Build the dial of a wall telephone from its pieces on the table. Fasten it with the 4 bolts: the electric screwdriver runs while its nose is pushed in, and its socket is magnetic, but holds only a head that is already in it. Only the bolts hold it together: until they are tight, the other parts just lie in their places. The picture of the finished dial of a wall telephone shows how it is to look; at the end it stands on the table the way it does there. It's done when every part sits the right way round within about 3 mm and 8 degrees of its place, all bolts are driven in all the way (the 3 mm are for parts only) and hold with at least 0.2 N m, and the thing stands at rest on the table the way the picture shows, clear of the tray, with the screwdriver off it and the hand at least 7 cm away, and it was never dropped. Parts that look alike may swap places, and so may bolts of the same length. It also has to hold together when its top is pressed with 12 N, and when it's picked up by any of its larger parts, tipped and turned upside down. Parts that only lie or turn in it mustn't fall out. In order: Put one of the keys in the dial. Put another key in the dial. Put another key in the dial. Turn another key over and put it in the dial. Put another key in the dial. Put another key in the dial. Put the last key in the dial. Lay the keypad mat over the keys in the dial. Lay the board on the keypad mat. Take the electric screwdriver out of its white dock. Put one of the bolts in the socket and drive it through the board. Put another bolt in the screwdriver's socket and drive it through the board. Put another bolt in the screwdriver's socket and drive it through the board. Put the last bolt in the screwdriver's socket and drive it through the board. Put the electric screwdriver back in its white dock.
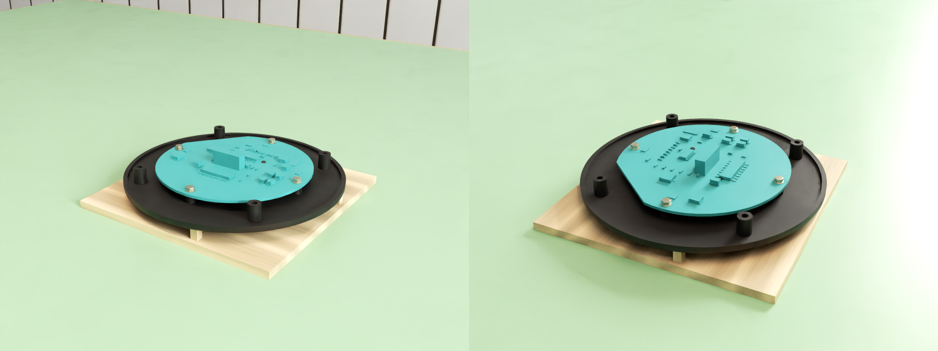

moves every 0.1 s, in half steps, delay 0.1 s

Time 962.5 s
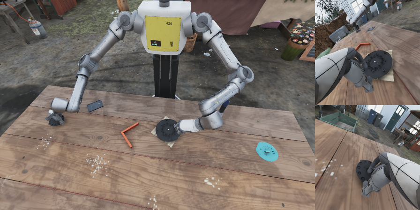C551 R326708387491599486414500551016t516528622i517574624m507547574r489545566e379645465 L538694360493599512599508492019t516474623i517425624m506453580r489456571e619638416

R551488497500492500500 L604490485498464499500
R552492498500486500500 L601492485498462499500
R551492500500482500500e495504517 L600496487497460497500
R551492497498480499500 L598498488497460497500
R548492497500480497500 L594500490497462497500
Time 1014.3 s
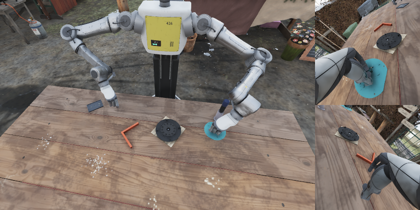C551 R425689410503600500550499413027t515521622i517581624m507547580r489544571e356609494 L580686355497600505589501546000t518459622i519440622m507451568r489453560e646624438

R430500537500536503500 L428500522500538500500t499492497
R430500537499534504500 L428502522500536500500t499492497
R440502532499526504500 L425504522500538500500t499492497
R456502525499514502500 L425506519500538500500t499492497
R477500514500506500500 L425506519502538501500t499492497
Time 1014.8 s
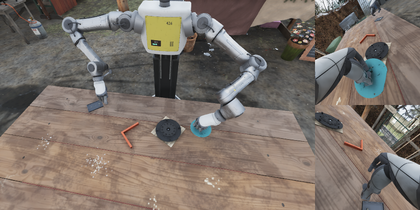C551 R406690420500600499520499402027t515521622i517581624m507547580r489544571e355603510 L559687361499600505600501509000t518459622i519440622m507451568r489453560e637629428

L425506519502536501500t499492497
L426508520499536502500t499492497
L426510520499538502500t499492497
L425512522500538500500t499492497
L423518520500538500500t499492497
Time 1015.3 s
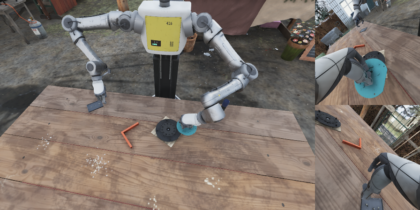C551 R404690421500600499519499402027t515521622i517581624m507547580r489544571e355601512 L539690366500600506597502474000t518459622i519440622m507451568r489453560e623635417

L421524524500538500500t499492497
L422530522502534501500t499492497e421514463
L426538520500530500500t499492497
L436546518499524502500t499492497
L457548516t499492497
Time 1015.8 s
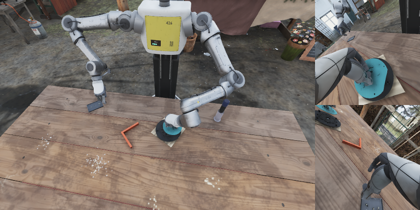C551 R404690421500600499519499402027t515521622i517581624m507547580r489544571e355601512 L518698371502600506584502446000t518459622i519440622m507451568r489453560e604639408

L478542510499504502500t499492497
L493524505t499492497
Lt499492497
Lt499492497
Lt499492497
Lt499492497
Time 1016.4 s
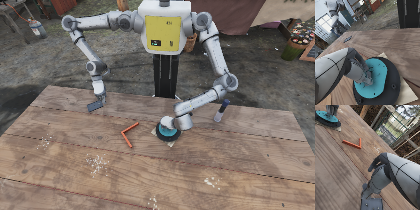C551 R404690421500600499519499402027t515521622i517581624m507547580r489544571e355601512 L513706372501600506582502443000t518459622i519440622m507451568r489453560e597644408

Lt499492497
R502498501 Lt499492497
Lt499492497
Lt499492497
Lt499492497
Lt499492497
Lt499492497
Lt499492497
Lt499492497
Lt499492497
Lt499492497
Lt499492497
Lt499492497
Lt499492497
Lt499492497
Lt499492497
Lt499492497
Lt499492497
Lt499492497
Lt499492497
Lt499492497
Lt499492497
Lt499492497
Lt499492497
Lt499492497
Lt499492497
Lt499492497
Lt499492497
Lt499492497
Lt499492497
Lt499492497
Lt499492497
Lt499492497i502507497
L503502500500500497500t499494498i501506498
L504504498500500494500t499495498i501505498
L503506500t498495498
L502506501t498495499i500504498
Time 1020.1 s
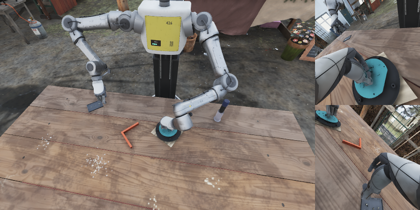C551 R404690421500600499519499402027t515521622i517581624m507547580r489544571e355601512 L514706372503600506582501443000t518459622i520440623m507451568r489453560e596643407

L503504503t498496499
L503502503t498496498
Lt499496498i501504498m500500501
L502502501t499496498
Lt499496498
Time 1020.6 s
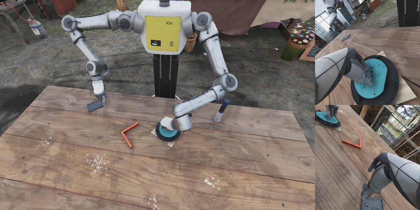C551 R404690421500600499519499402027t515521622i517581624m507547580r489544571e355601512 L514708372504600506582500443000t518459622i519440623m507451568r489453560e596644407

L502500501t498496499r500500501
L502500501t498496499
Lt498496499m500500501
L502500501t498495498
L502500501t499495498r500501500
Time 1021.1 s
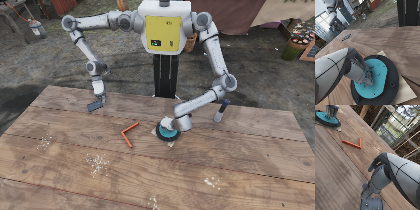C551 R404690421501600499519499402027t515521622i517581624m507547580r489544571e355601512 L514708372504600506582500443000t518459622i520440623m507452569r489453561e596644407

Lt498495498
Lt500496499i500503499
Lt500496499
L502504501
hold
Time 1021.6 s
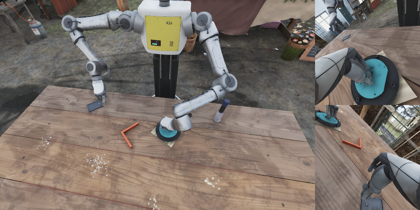C551 R404690421500600499519499402027t515521622i517581624m507547580r489544571e355601512 L514708372504600505582500443000t518458621i519441622m507451569r489454561e596644407

hold
hold
Lt500496499
Lt500496499
Lt500496499
Lt500496499
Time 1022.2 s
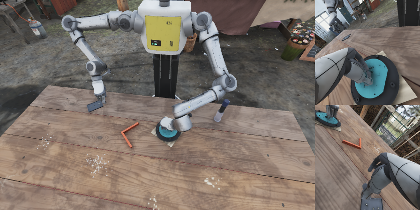C551 R404690421500600499519499402027t515521622i517581624m507547580r489544571e355601512 L514709372504600505582500443000t518458622i519440623m507451569r489454561e595644407

Lt500496499
Lt500496499
Lt500496499
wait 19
Lt500499500i500501500
Lt500501500i500499500
hold
hold
Lt500503500i500497500m500501502r500501502
Lt499506500i499494500m500501506r500501505
Li499494501m500501508r500502507
Lr500501506
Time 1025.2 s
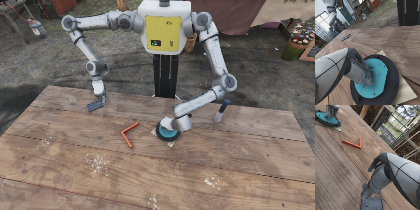C551 R404690421501600499519499402027t515521622i517581624m507547580r489544571e355601512 L514709372504600506582500443000t518461622i519437623m507452572r489455563e595644407

Lr500501505
Lt500501500m500500503
L502496501
L503494503
L504490501
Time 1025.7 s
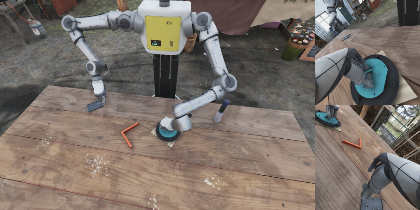C551 R404690421500600499519499402027t515521622i517581624m507547580r489544571e355601512 L514709372504600506582500443006t517465622i518434624m507453579r489457571e595644407

L503486500
L500474497
L497464495
L491462486
L487468478
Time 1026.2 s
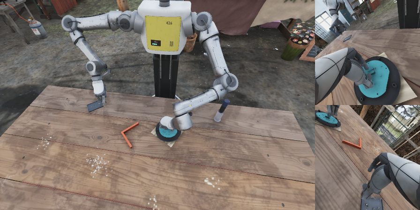C551 R404690421501600499519499402027t515521622i517581624m507547580r489544571e355601512 L513703371503600505582500443006t517465622i518433624m507453580r489457571e596642406

L489480482
hold
hold
hold
hold
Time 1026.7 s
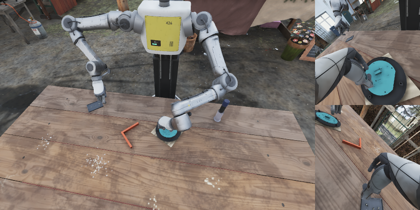C551 R404690421501600499519499402027t515521622i517581624m507547580r489544571e355601512 L511699368504600506582500443006t517465622i518433624m507453580r489457571e593640404

hold
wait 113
B500499500
B497493500
B493483500
B489471501
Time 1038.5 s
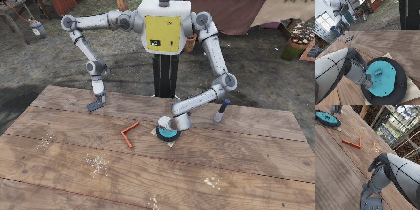C551 R403690422500600500519500402027t515521622i517581624m507547580r489544571e354601512 L510700368503600506582501443006t517465622i518433624m507453580r489457571e592640404

B485461501
B481452500
B478446500
B476441501
B476438501
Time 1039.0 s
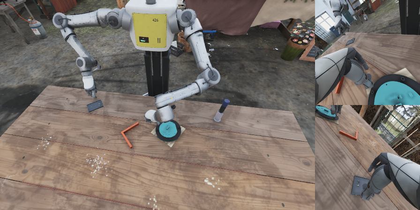C551 R384690433500600499519499402027t515521622i517581624m507547580r489544571e334601524 L491699380503600506582500443006t517465622i518433624m507453580r489457571e573640416

B476437501
B476439501
B477442501
B479447500
B482455500
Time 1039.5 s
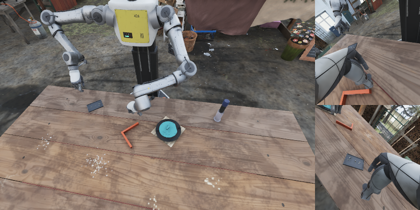C551 R351690452501600499519499402027t515521622i517581624m507547580r489544571e305601541 L459699399504600505582500443006t517465622i518433624m507453580r489457571e543640434

B486464500
B490474500
B494485500
hold
hold
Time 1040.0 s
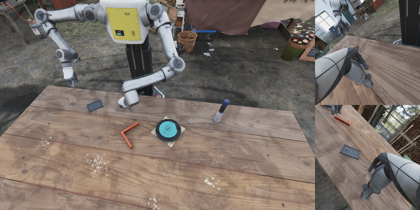C551 R338690460501600499519499402027t515521622i517581624m507547580r489544571e289601550 L445699407504600505582500443006t517465622i518433624m507453580r489457571e528640443

hold
hold
hold
hold
hold
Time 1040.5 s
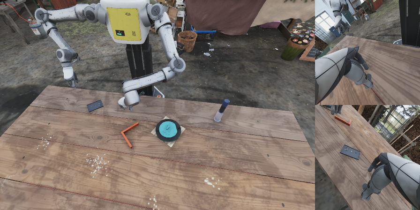C551 R338690460501600499519499402027t515521622i517581624m507547580r489544571e289601550 L445699407504600506582500443006t517465622i518433624m507453580r489457571e527640443

hold
hold
hold
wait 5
Lt500502501i500496501m500500501
Lt497515509i499478504m499495512r499500506
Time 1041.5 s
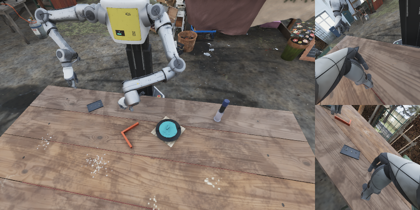C551 R338690460501600499519499402027t515521622i517581624m507547580r489544571e289601550 L446699407504600506582500443006t517465622i518433624m507453580r489457571e527640443

Lt493537511i501459502m498469536r498488531
Lt491557501i503442493m499433538r497448549
Lt492559484i507448485m501415519r498410533
Lt495540481i506467486m502434497r501413505
Li504485491
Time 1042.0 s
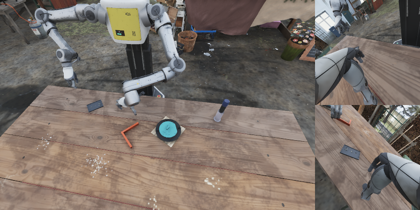C551 R338690460501600499519499402027t515521622i517581624m507547580r489544571e289601550 L446699407504600506582500443104t508520628i521373621m505391623r486410622e527640443

Lm500489494r502482490
hold
hold
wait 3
L504494501
L509478502
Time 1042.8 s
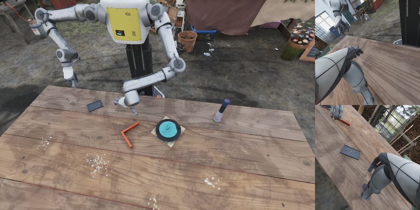C551 R338690460501600499519499402027t515521622i517581624m507547580r489544571e289601550 L446699407504600506582500443104t506539615i525358612m506357612r489357609e527640443

L521460503497498500500
L547446504492494501500
L573444505483488501500
L588450509477482501500
L596458509473480500500
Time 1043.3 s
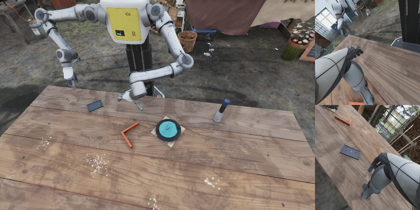C551 R338690460501600499519499402027t515521622i517581624m507547580r489544571e289601550 L457688407503600496586495449104t506539615i525358612m506357612r489357609e540636446

L596466509472478499500
L596474509470476498500
L594482511471476496500
L591488511470478495500
L590492510471478493500
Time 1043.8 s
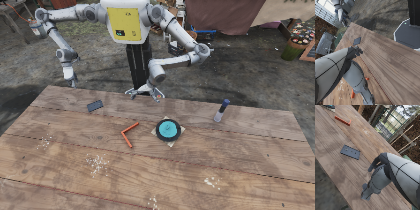C551 R338690460501600499519499402027t515521622i517581624m507547580r489544571e289601550 L482680408509595471594483471104t506539615i525358612m506357612r489357609e567630463

L591492508471478493500
L590492507471478491500
L590492507471478488500
L590494507471476488500
L591498508472476486500
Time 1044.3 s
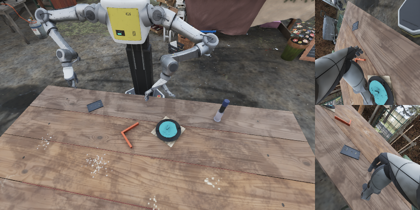C551 R338690460501600499519499402027t515521622i517581624m507547580r489544571e289601550 L506678409524584451596471497104t506539615i525358612m506357612r489357609e583623483

L593500507472478483500
L595500504472478483500e522506572
L598502504473476482500
L601504503475476480500
L603504500473476479500
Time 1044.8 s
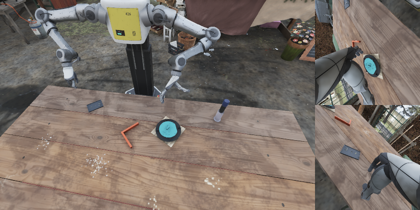C551 R338690460501600499519499402027t515521622i517581624m507547580r489544571e289601550 L532677409545566440589461524104t506539615i525358612m506357612r489357609e591622503

L605506499474476478500
L605508499477476477500
L603508498479478479500
L605508496482478479500
L606510497483480480500
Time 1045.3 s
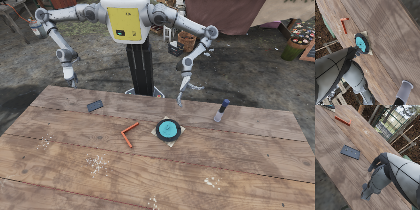C551 R338690460501600499519499402027t515521622i517581624m507547580r489544571e289601550 L560677408567543440574454549104t506539615i525358612m506357612r489357609e592626518

L604512493485482481500
L602514493488486484500
L600516489492490488500
L593516488
L571514486
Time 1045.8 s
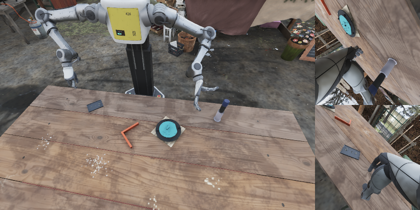C551 R338690460500600499519499402027t515521622i517581624m507547580r489544571e289601550 L584679406578529445561451562104t506539615i525358612m506357612r489357609e591631526

L547510486498498499500
L524504491
hold
L500498503
hold
hold
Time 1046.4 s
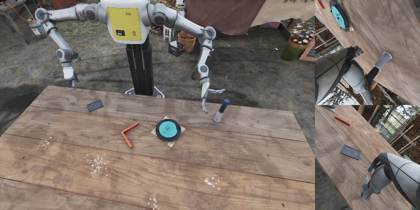C551 R339690460500600499519499402027t515521622i517581624m507547580r489544571e289601550 L595681403579527446560451563104t506539615i525358612m506357612r489357609e591631526

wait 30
L503498500
L519498490
L535498478
L548498470
L555496468
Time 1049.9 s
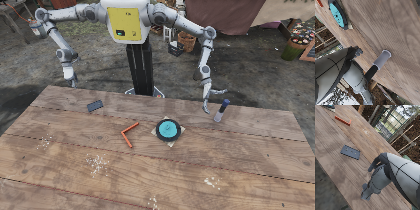C551 R338690460500600499519499402027t515521622i517581624m507547580r489544571e289601550 L599682401580527446560451563104t506539615i525358612m506357612r489357609e591630524

L559496469
L558496471
L551496475
L540498482
L521498492
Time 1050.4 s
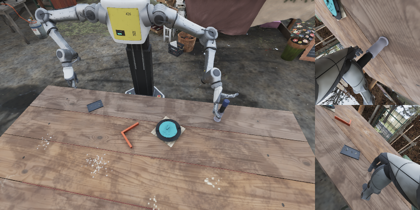C551 R339690460500600499519499402027t515521622i517581624m507547580r489544571e289601550 L614681392580527446560451563104t506539615i525358612m506357612r489357609e592628517

hold
hold
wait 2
L500498500
hold
hold
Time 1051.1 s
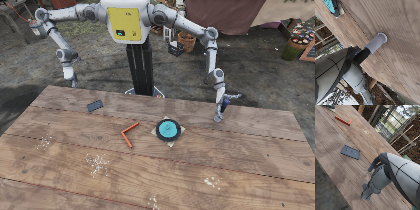C551 R339690460500600499519499402027t515521622i517581624m507547580r489544571e289601550 L616681391580527446560451563104t506539615i525358612m506357612r489357609e592627515

hold
Lt501490507i500507504m500502502
Lt505457521i500526508m500515507r499508504
Lt513409518i500542506m499532509r498527510
Lt518389496i500541497m499544506r497546508
Lt516413480i500527496m499529502r498542502
